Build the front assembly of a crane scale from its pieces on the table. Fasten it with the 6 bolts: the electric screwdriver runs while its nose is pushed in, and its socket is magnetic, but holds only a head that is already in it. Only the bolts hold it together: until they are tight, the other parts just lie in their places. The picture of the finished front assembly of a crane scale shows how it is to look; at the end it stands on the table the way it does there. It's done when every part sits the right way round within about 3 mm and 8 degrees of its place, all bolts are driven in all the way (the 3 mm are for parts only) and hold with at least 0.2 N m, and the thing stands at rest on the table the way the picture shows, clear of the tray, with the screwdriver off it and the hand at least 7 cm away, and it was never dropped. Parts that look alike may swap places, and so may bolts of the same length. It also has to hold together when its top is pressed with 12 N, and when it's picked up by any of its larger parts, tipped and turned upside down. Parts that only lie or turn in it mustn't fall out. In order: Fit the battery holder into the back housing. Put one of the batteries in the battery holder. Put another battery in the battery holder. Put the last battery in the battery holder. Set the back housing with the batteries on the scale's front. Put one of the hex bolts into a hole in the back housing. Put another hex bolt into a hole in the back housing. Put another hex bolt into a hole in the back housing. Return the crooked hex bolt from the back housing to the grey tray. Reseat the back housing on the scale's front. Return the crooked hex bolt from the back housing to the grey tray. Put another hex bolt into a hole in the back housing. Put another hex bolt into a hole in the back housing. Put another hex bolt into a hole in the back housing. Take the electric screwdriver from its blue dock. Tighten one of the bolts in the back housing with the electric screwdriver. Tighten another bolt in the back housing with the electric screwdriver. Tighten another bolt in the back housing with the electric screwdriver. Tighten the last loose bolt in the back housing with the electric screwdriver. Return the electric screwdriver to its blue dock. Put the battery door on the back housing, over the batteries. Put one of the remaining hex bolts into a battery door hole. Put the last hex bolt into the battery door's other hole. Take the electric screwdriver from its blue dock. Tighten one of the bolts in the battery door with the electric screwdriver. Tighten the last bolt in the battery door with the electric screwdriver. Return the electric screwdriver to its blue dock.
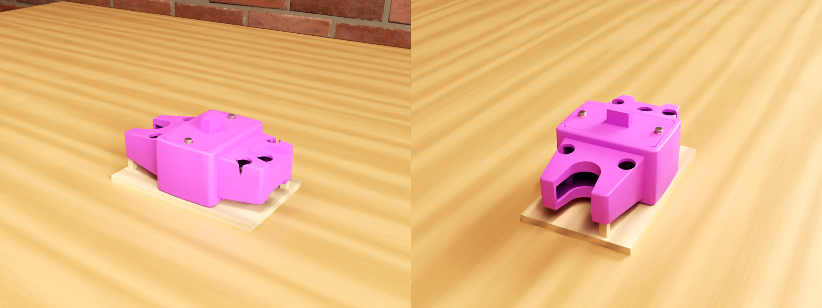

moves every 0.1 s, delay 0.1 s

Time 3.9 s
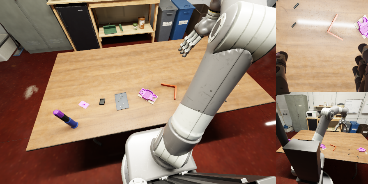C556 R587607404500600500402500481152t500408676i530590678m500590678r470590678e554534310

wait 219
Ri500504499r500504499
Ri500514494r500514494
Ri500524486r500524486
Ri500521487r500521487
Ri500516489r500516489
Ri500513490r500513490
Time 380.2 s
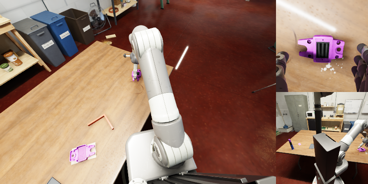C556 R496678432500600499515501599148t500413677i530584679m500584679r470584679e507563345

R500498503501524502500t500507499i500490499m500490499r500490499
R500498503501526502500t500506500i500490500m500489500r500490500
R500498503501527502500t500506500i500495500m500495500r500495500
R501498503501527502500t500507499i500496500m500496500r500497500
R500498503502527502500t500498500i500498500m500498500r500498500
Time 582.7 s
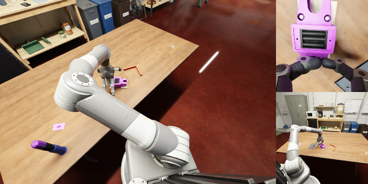C556 R444677391500600500504500400000t500487658i530625657m500509660r470624658e452573300

Rt500501498i500496504m500496498r500497502
Ri500495504r500497503
Ri500496504r500499500
Rt500502499i500496503r500501499
Ri500495504
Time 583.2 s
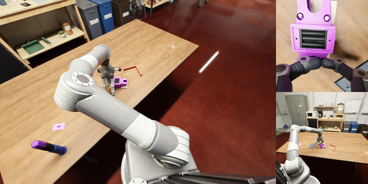C556 R444677391500600500504500400000t500487658i530620661m500508660r470616664e452573300

hold
Ri500496503
Ri500498501
hold
Ri500499500
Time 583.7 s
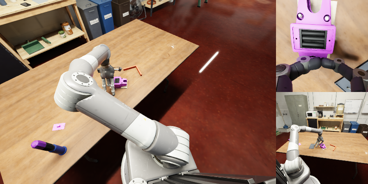C556 R444677391500600500504500400000t500487658i530614666m500508660r470615665e452573300

hold
R500499499
R500498498
R500498497
R500498498
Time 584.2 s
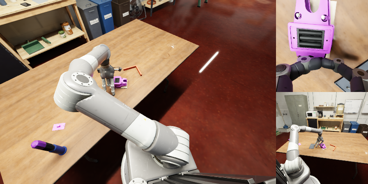C556 R444676391500600500504500400000t500489657i530613666m500507660r470615665e452572299

R500497498
R500496498
R500495499
R500495500
R500496500
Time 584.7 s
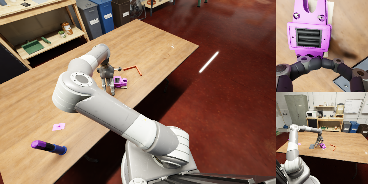C556 R444675390500600500504500400000t500489657i530613666m500506660r470615665e453571298

R500496500
R500495500
R500496500
R500498500
hold
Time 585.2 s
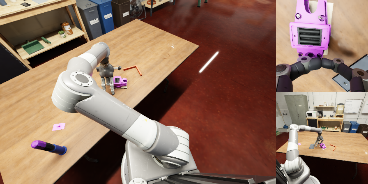C556 R443672390500600500504500400000t500489657i530613666m500506660r470615665e453570298

hold
hold
hold
hold
hold
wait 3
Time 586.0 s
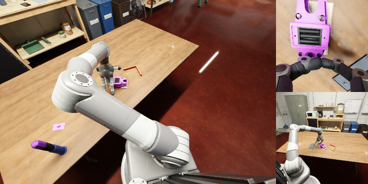C556 R443672390500600500504500400000t500489657i530613666m500506660r470615665e453570298

hold
hold
hold
hold
hold
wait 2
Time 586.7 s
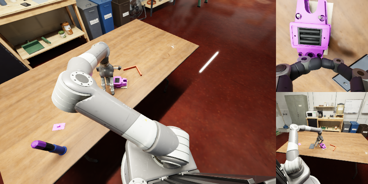C556 R443672390500600500504500400000t500489657i530613666m500506660r470615665e453570298

hold
hold
hold
hold
hold
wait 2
